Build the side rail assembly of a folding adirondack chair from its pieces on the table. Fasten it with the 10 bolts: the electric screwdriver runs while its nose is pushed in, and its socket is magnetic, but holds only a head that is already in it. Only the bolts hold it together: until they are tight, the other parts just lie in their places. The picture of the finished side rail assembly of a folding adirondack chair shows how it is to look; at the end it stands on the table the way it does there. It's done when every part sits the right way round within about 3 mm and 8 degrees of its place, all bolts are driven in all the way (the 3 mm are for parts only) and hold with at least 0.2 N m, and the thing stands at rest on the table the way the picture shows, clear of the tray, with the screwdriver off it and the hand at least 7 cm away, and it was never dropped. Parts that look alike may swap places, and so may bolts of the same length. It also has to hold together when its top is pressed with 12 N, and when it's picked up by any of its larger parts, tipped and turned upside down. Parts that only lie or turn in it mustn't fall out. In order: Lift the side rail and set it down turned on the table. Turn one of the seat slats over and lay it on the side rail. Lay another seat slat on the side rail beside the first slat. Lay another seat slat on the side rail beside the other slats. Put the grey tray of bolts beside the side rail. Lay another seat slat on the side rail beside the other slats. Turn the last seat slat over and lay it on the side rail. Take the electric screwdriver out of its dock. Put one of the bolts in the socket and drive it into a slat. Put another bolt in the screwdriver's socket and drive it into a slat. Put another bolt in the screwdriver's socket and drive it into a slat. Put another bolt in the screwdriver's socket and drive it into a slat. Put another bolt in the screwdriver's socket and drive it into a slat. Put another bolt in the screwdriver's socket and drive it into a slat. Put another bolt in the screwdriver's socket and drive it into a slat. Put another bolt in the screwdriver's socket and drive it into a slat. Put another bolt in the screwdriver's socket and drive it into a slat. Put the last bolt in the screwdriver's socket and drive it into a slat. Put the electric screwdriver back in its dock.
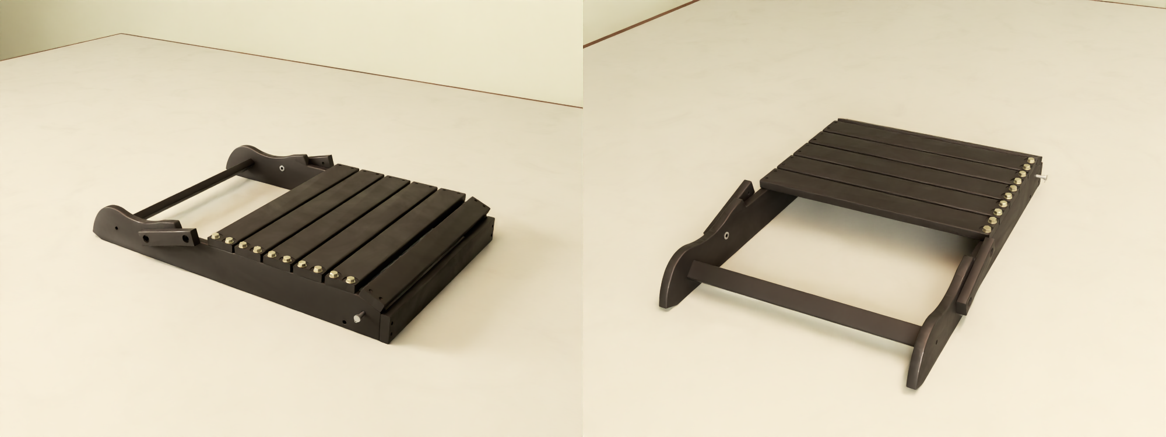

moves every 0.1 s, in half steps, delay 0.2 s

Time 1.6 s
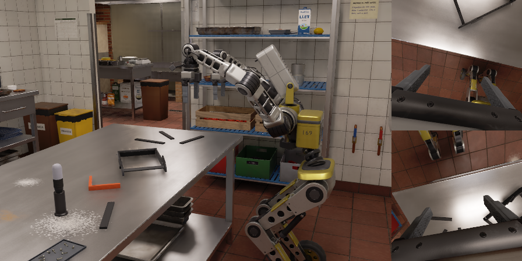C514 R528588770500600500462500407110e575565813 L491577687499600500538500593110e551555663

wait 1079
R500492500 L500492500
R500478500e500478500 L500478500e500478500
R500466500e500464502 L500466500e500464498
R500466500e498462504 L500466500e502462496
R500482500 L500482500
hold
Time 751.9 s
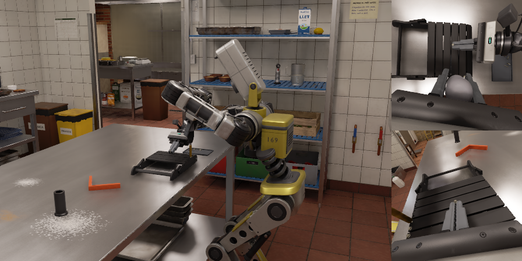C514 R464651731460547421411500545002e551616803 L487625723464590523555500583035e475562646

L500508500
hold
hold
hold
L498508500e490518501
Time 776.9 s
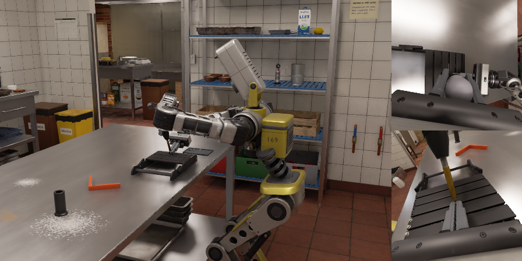C514 R465652731460546421411500545002e552617803 L456623722480581555552461576035e467582620

L500504502
L500506502
L500508504
R500506502
L500508504
L500508504
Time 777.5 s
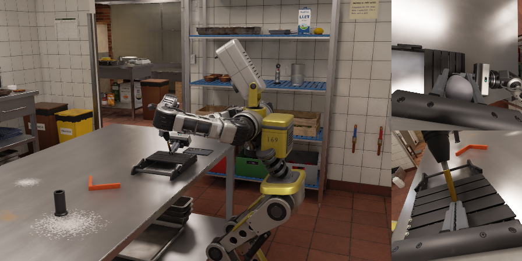C514 R465652731460546421411500545002e552617803 L457623723480581555552461576035e467583620

L500510502
R500506502502500500500
L500506502
L500502500
hold
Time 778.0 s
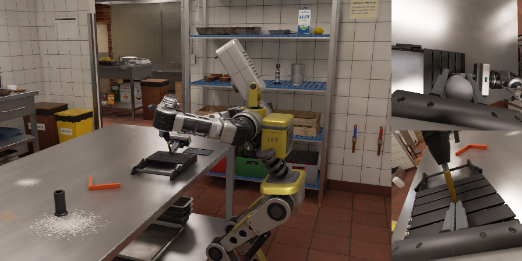C514 R465652731460546421411500545001e552617803 L457624723480581556552461576035e467583621

L500500500
hold
hold
hold
hold
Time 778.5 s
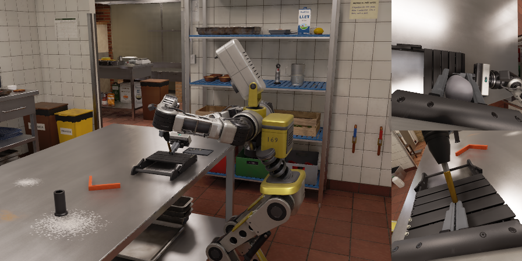C514 R465652731460546421411500545001e552617803 L457624723480581555552461576035e467583620

hold
hold
hold
hold
hold
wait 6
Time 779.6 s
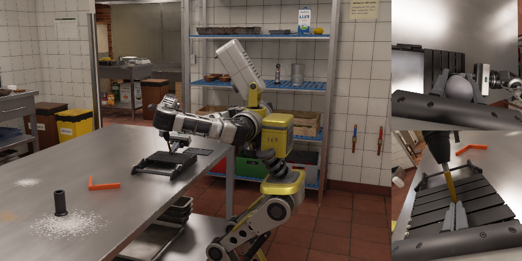C514 R465652731460546421411500545001e552617803 L457624723480581555552461576035e467583620

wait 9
R500508500502500498515
R500508500502500498512
R500508500
hold
hold
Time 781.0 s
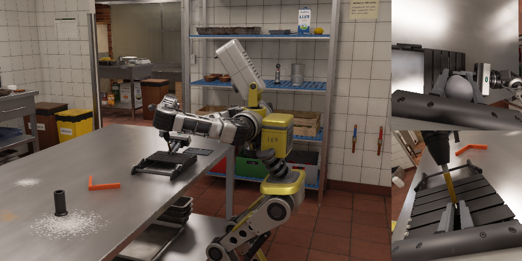C514 R464652731460546421411500545013e552617803 L457624723480581555552461576035e467583621

R502504502
R502502504
R505496512 L500496500
R510486519 L500494500
R518478532 L504494498498500500500
R527476545500500500496 L510494497496500502500
R536478556500504496500 L526494495490500505500
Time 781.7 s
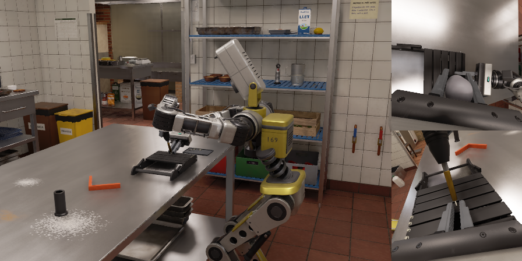C514 R466650734460547421411500545013e555615805 L457623723480581555552461576035e467583621

R541484562499508490500 L542494494485500508500
R541490560497518474500e548468519 L556492494481500508500e507458531
R534496553495528456500 L564492493477500511500
R531500541496538440500 L568492493475500513500
R526502533494548428500 L568494493473500513500
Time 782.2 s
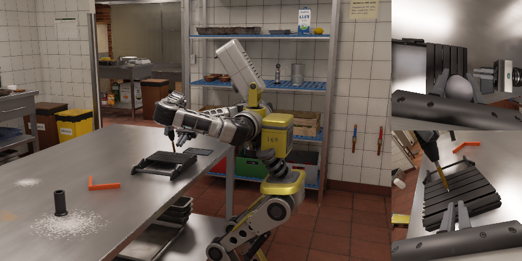C514 R476646750459551424417513554008e568608810 L466622722475586545554474580035e468574627

R523502530494556424500 L564494493477500511500
R521504530496560426500 L556494494481500510500
R523506528499562430500 L542496494485500508500
R525508527499566434500e500456498 L528500495490500503500
R525508527501572438500 L514502499496500500500
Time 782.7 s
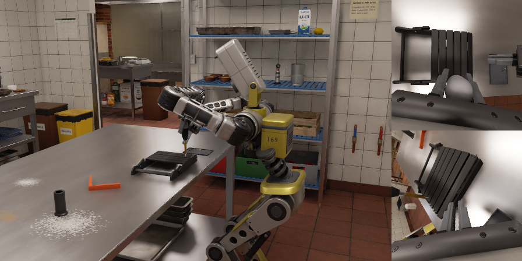C514 R482647758467572439473554579008e570597811 L483620720465590526555497583035e473564640

R525506527504574441500
R527506527504578445500
R527506529507580449500
R527506527507582453500
R525506527509584457500e493464489
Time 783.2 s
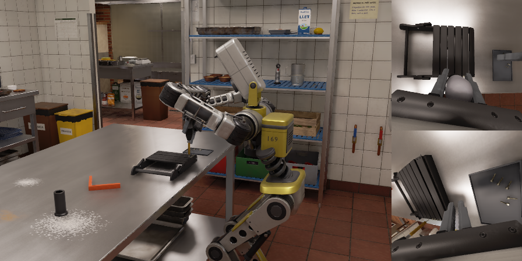C514 R489648766476589460555546569008e570588810 L485621719464590523555500583035e473563642

R527506529512586461500 Le506498499
R527504529514588464500
R527504529517586470500
R525508527517584474500e489492495
R520514522516572480500
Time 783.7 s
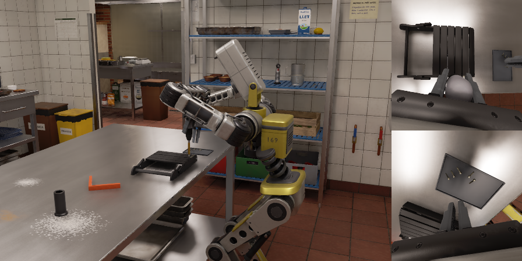C514 R497650773489598484599513508008e568579807 L485621719464590523555500583035e474563642

R516522516512556485500
R511526511509534491500
R507526505504516496500
R502520502
R500510500
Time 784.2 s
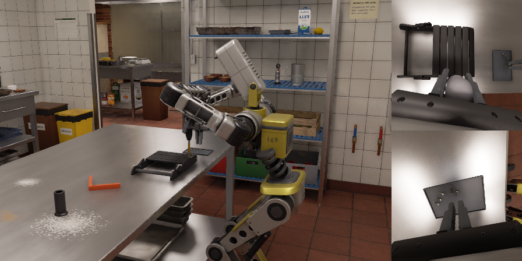C514 R501655778499600499591501459008e565579807 L485621719464590523555500583035e474563642

hold
hold
R500500500
hold
hold
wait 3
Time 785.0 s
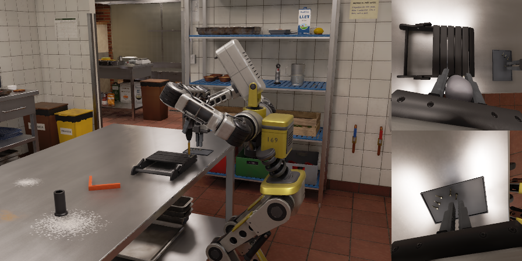C514 R501657778499600498591500459008e565580807 L485621719464590523555500583035e474563642

hold
hold
hold
hold
hold
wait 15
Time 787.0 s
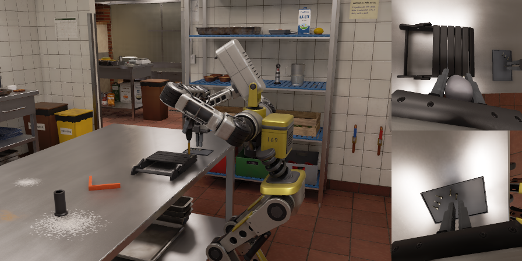C514 R501657778499600498591500459008e565580807 L485621719464590523555500583035e474563642

hold
hold
hold
hold
hold
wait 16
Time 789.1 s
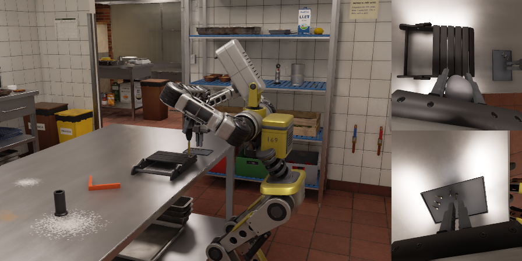C514 R501657778499600498591500459008e565580807 L485621719464590523555500583035e474563642

hold
hold
hold
hold
hold
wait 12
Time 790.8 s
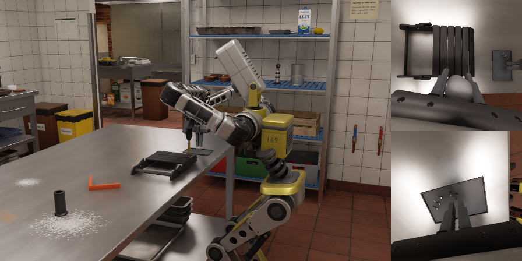C514 R501657778499600498591500459008e565580807 L485621719464590523555500583035e474563642

hold
hold
hold
hold
hold
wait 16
